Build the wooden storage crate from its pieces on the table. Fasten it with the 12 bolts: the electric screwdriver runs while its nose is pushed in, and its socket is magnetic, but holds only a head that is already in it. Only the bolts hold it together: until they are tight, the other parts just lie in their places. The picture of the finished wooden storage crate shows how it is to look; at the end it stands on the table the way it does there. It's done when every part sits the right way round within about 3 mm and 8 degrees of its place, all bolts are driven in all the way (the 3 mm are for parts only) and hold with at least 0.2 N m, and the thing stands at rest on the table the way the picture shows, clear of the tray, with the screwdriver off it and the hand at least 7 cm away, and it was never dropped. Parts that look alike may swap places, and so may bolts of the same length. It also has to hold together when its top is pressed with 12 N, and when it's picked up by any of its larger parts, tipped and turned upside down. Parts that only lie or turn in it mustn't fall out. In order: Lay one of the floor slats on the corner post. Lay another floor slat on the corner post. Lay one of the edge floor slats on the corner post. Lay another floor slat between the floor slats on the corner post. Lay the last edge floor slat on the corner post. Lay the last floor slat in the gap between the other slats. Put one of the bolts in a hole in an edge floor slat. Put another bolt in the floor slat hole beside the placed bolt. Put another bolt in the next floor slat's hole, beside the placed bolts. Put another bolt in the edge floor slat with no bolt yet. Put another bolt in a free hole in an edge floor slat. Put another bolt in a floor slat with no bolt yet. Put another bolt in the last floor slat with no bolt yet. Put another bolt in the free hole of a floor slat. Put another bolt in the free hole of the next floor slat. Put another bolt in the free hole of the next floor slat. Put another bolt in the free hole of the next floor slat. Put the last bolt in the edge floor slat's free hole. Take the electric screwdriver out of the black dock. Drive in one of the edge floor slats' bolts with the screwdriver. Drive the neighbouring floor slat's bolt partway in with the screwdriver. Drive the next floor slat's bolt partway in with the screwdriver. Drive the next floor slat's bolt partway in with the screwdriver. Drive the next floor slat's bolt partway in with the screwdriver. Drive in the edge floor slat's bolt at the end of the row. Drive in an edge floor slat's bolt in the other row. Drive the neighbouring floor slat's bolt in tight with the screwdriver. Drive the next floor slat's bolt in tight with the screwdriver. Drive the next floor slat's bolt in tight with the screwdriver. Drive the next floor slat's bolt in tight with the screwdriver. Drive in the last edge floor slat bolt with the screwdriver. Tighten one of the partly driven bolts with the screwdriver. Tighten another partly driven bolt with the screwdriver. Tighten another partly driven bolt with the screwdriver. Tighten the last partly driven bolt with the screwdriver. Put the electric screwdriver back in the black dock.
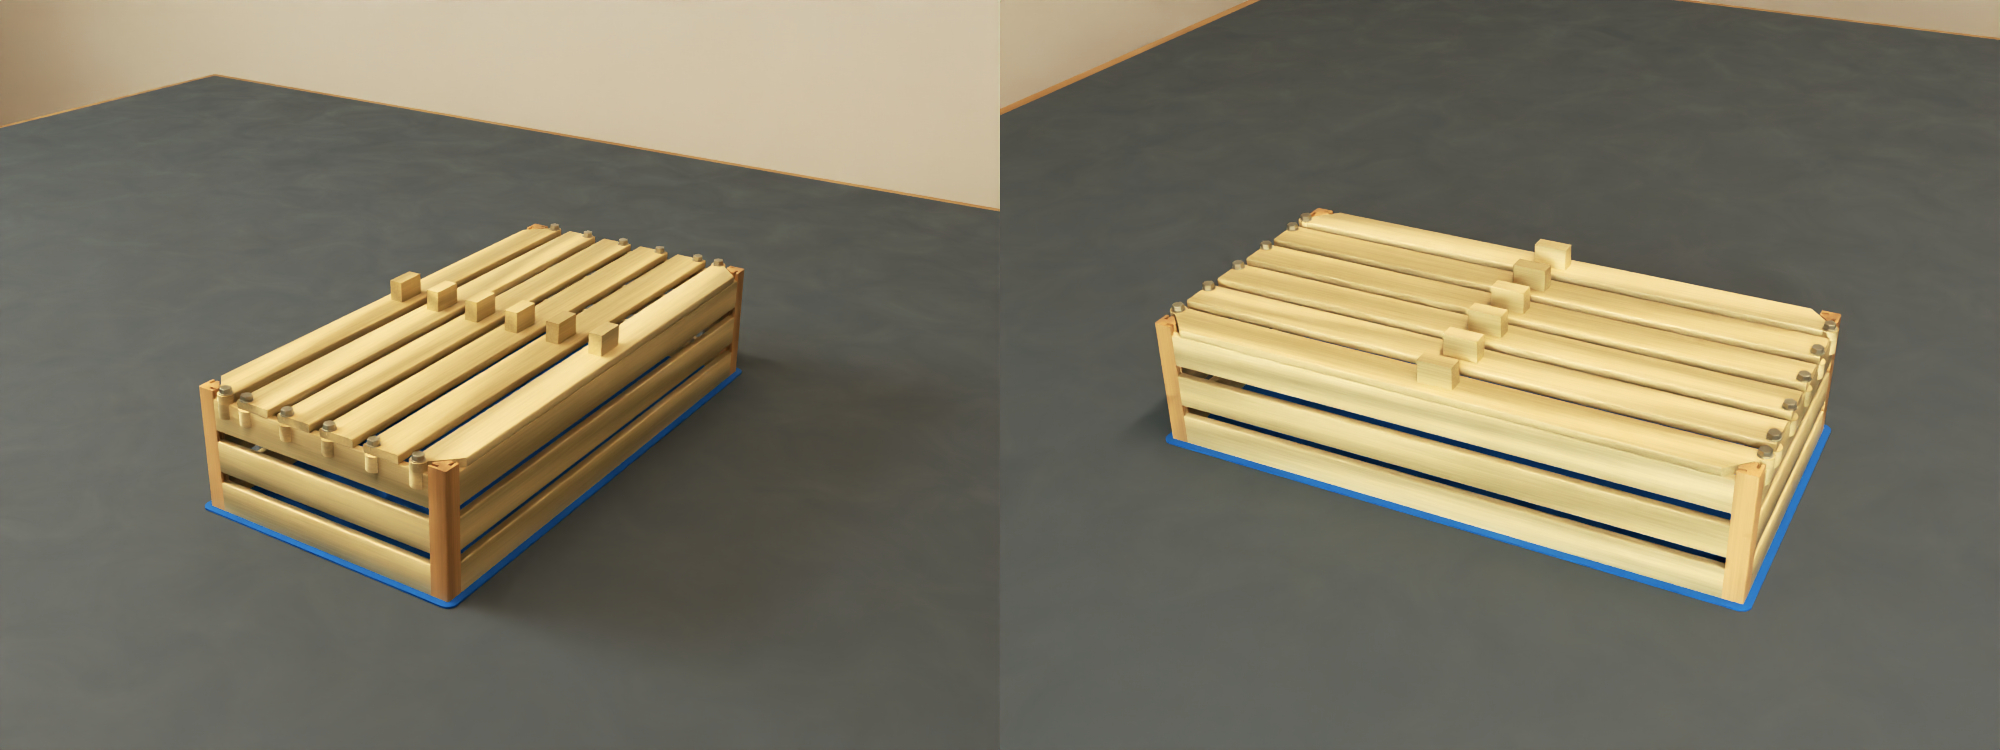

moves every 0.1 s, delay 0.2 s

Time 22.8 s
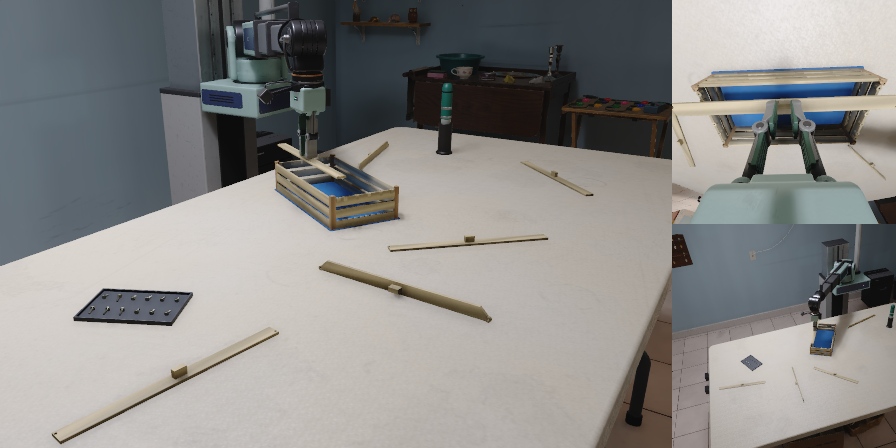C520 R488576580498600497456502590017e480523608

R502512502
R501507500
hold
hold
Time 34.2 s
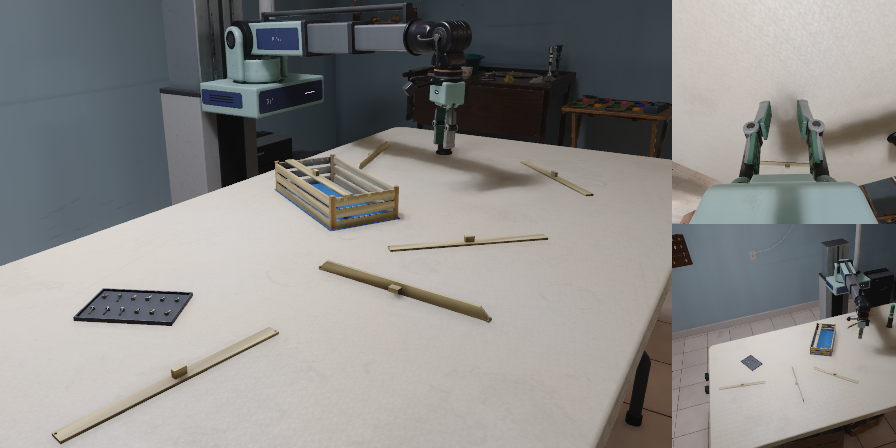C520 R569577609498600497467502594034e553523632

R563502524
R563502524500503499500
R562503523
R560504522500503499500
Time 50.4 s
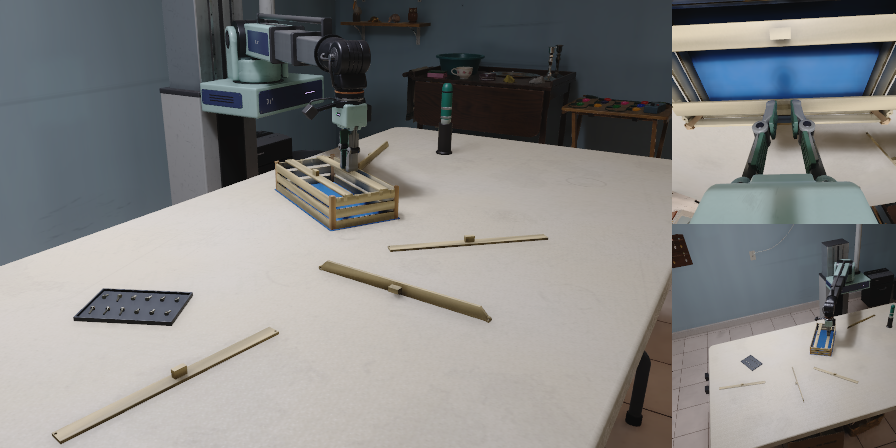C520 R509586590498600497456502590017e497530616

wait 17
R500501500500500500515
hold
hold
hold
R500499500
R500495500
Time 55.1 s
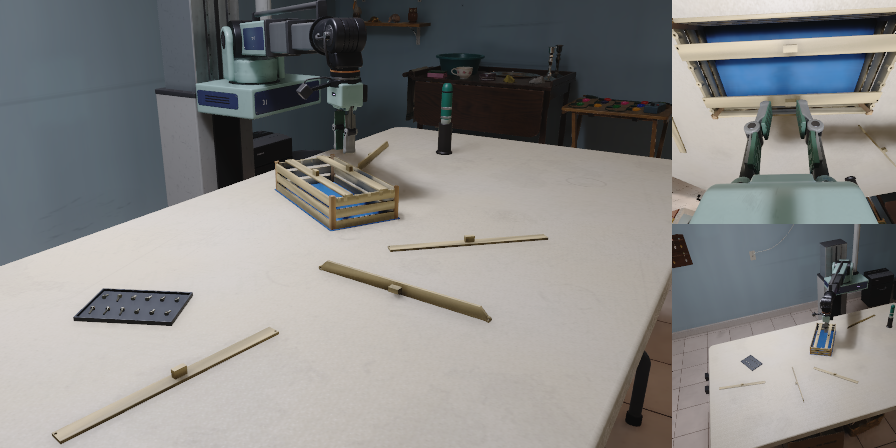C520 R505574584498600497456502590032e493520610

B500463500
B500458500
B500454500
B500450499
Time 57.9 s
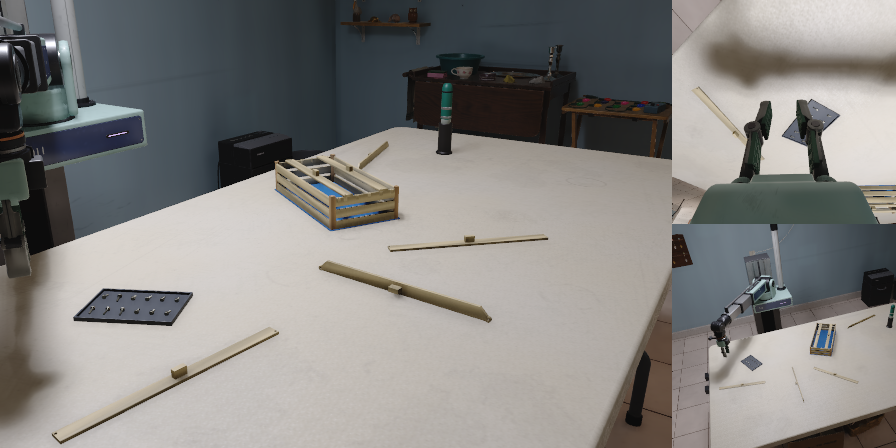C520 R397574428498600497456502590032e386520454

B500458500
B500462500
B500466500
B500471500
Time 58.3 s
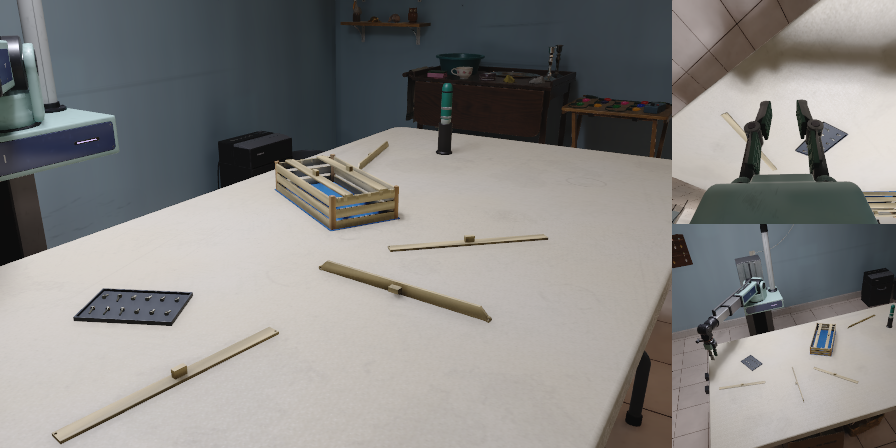C520 R387574412498600497456502590032e375520438

B500476500
B500481500
B500486500
B500492500
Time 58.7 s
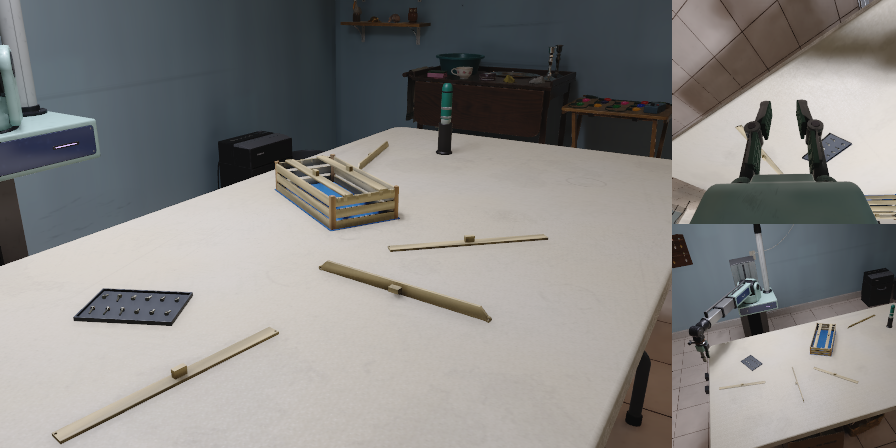C520 R380574403498600497456502590032e369520429

hold
hold
hold
hold
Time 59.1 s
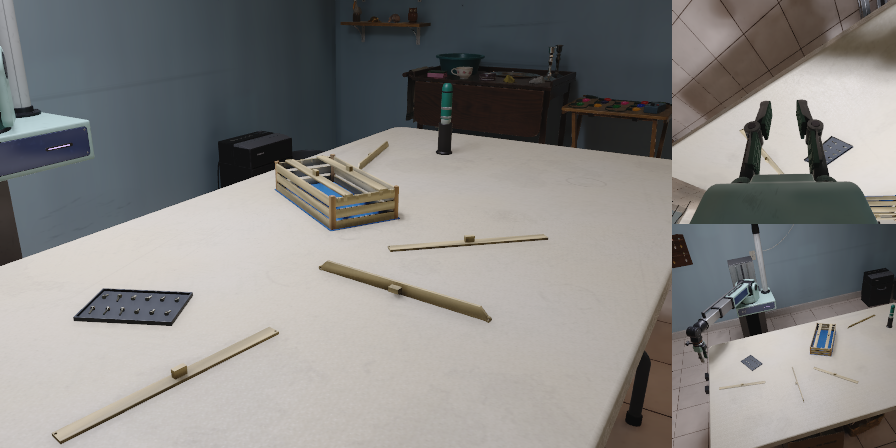C520 R379574401498600497456502590032e368520427

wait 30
R501500500500500500505
R505500502
R511501505500499500500
R519502510500498500500
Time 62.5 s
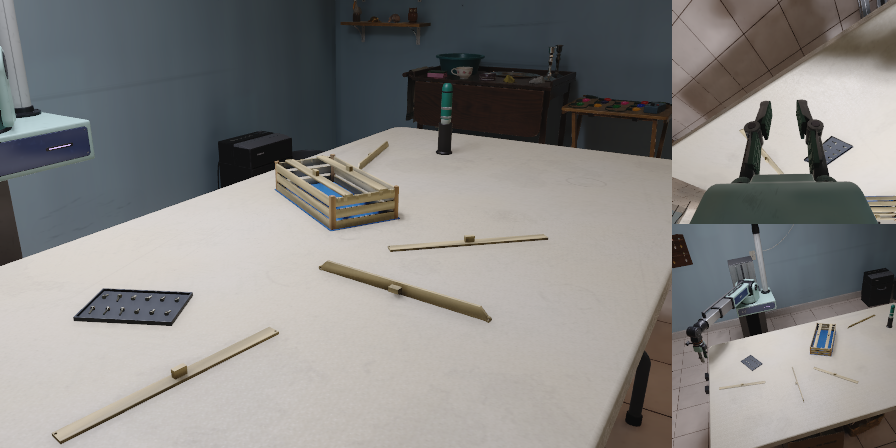C520 R379574401498600497456502590038e368520428

R528503514500497500497
R538503519500496500500
R546504523500496500500
R553504526500495500500
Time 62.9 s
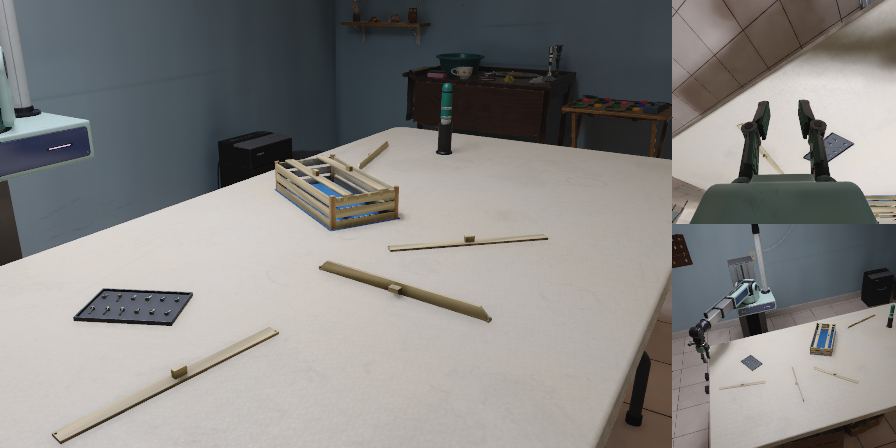C520 R387575405498600497454502589033e376521431

R556505527500495500500
R557505528500494500500
R558506528500495499500
R558506529501494499500
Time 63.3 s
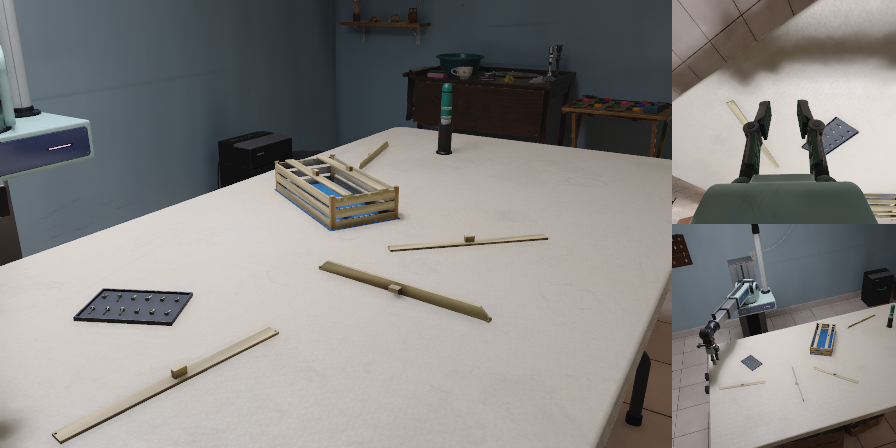C520 R405576413498600496449502586034e392522439

R558507528501495499500
R559506528501494500500
R560505527500495500500
R560505528500494499500
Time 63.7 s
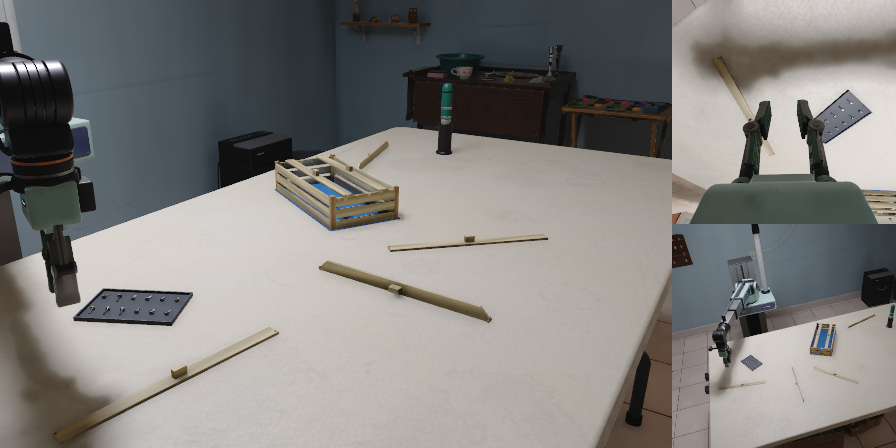C520 R425579423499600497444502583034e409524446

R558505529500494499500
R557505529500494499500
R557505529500495500500
R558505528500495500500
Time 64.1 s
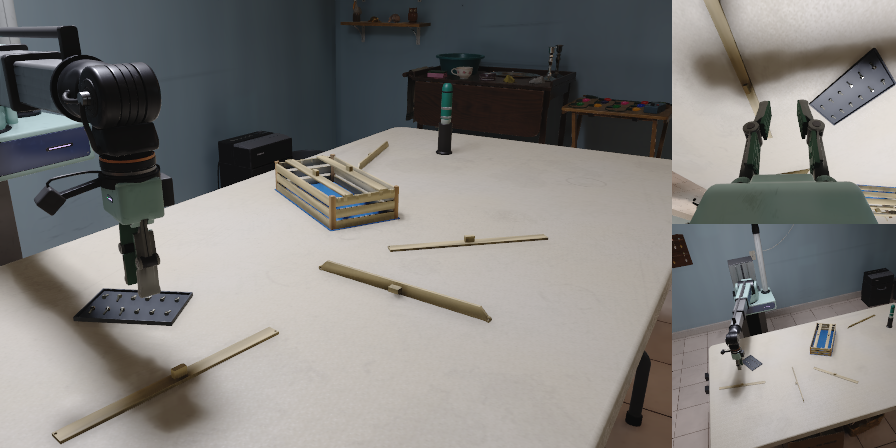C520 R445580433499600497438502578034e427526454

R558505528501495500500
R558505528501494499500
R558505528501494499500
R559505529500494499500
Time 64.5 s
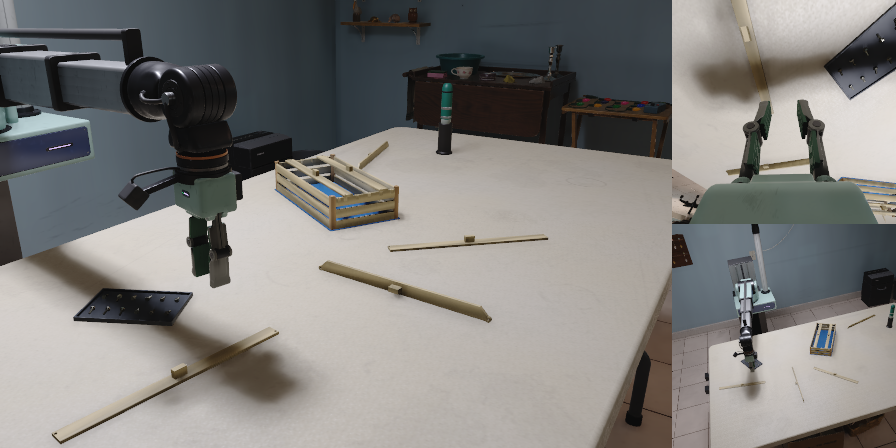C520 R465582443499600497433502574034e446527462

R560506529500495500500
R560506529500495500500
R559506528500495500500
R558507526500494499500
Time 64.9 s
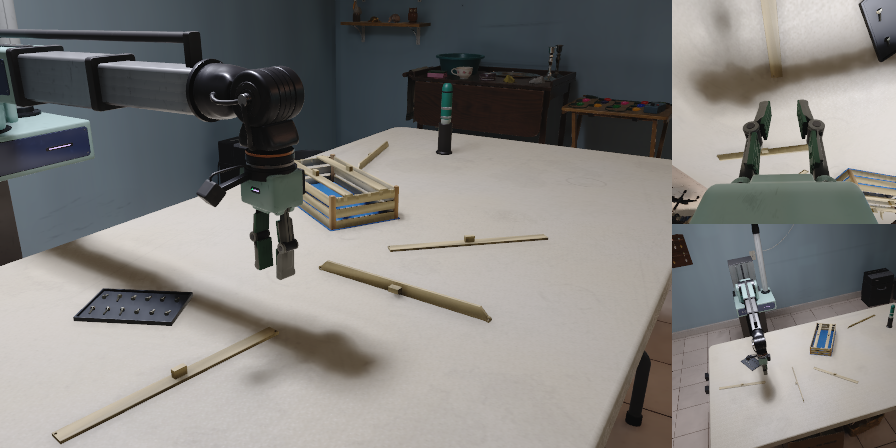C520 R486584453499600497428502570034e465529469

R556509525500495499500
R551511523501495499500
R546512522501496500500
R539512520500496500500
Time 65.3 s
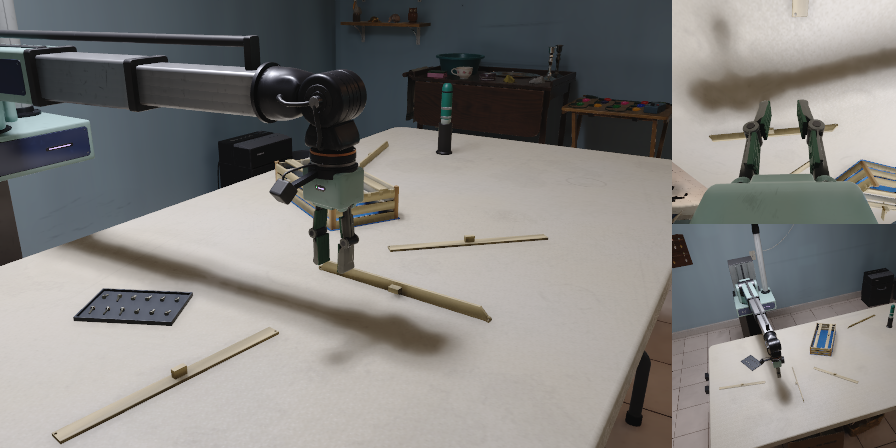C520 R506587462500600497424502565034e483531476

R533513517500496500500
R525515513
R518516510500498499500
R511514506
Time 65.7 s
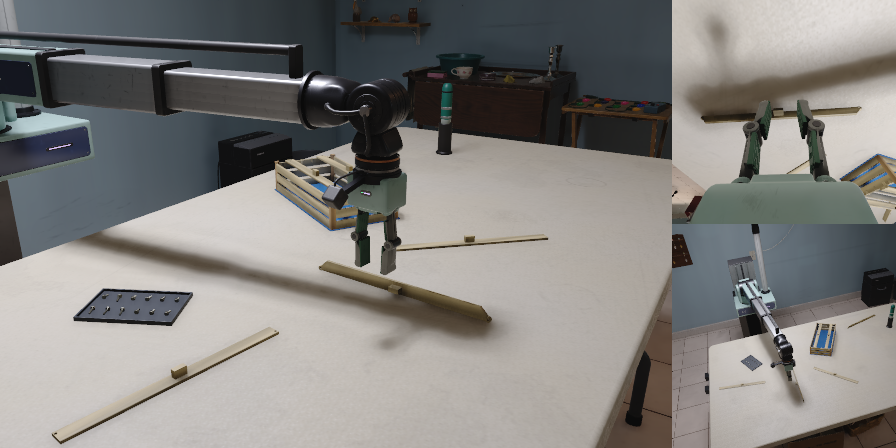C520 R519591468500600497421502561034e494536481

R506511503500499500500
R502507501500499500500
hold
hold
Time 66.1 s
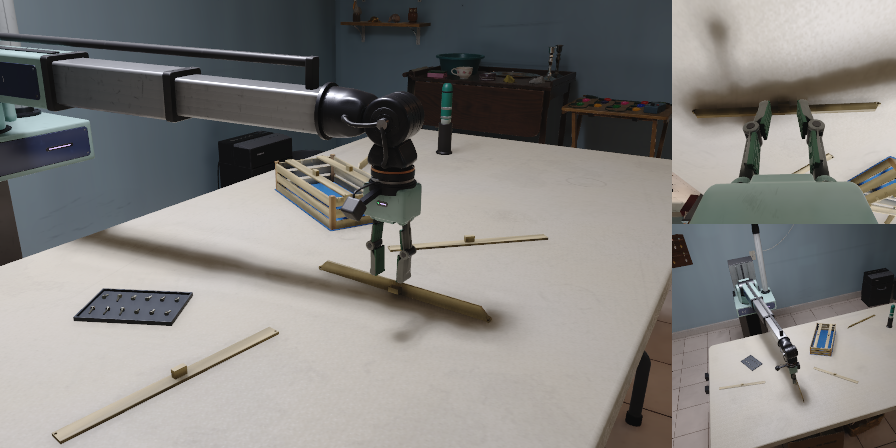C520 R523595470500600497420502560034e497539482

R500500500
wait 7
R500501500
R500505500
R500508500
R500511500
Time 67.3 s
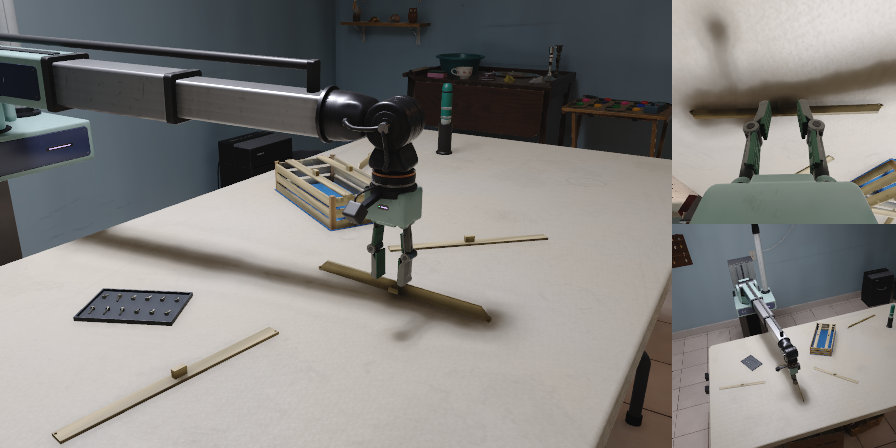C520 R523596470500600497420502560034e497540482

R500510500
R502507502
R504503505
R505500507
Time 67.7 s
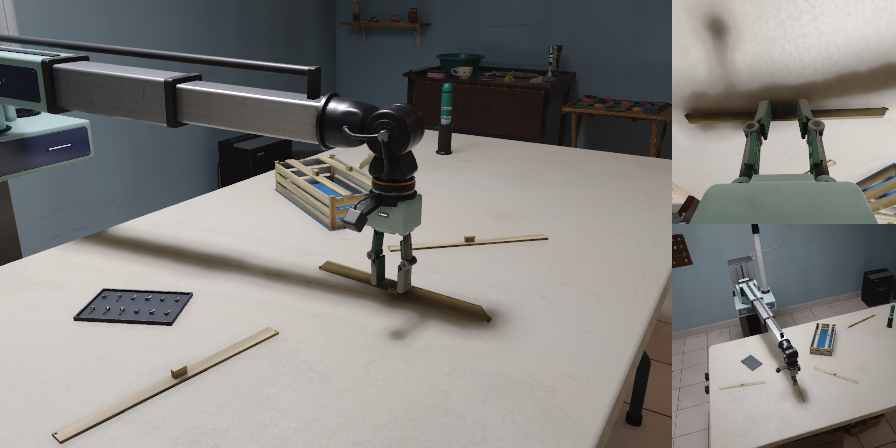C520 R523600470500600497420502560034e497543482

R505499507
R506499507
R506500508
R507500509
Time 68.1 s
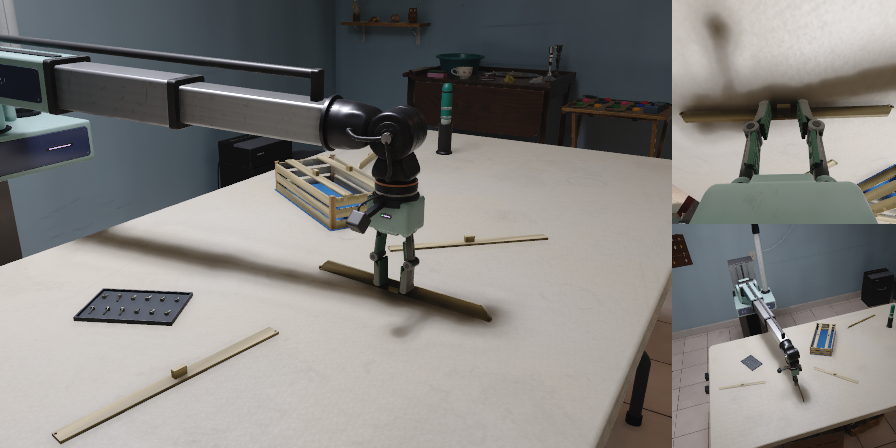C520 R525600473500600497420502560034e499543485

R507501509
R507501508
R505501507
hold
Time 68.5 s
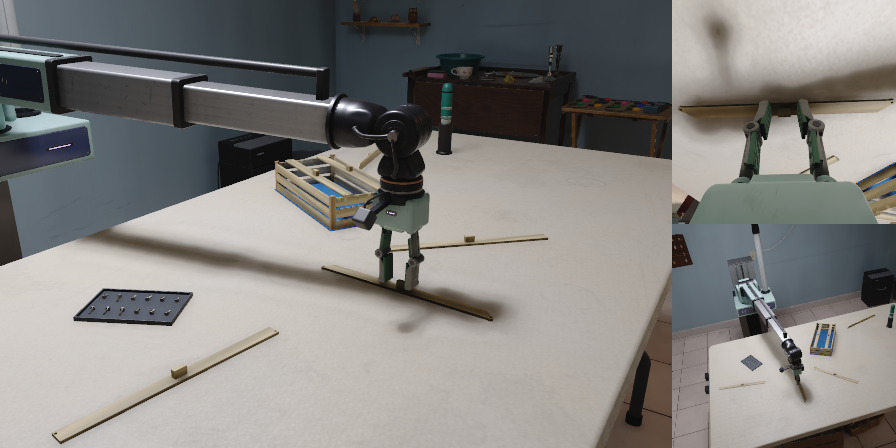C520 R527600476500600497420502560034e501543487

hold
hold
hold
hold
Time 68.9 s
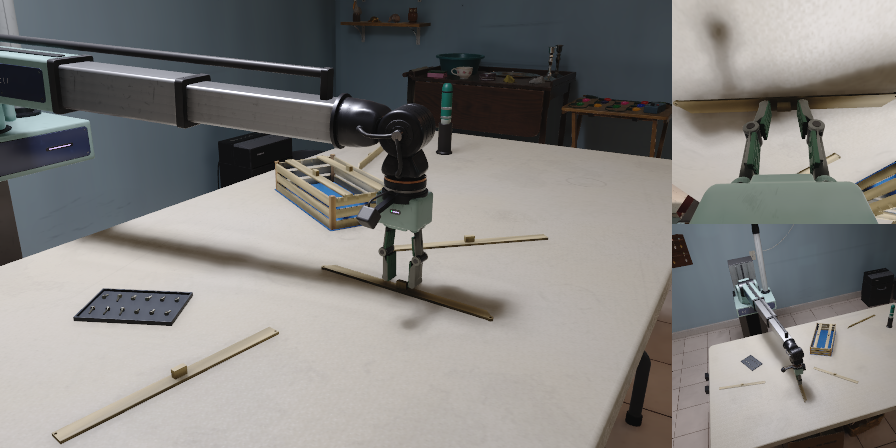C520 R528600477500600497420502560034e501543488

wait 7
R500502500
R501503501
R501504501
R501504500
R500504500
R500504500500500500475
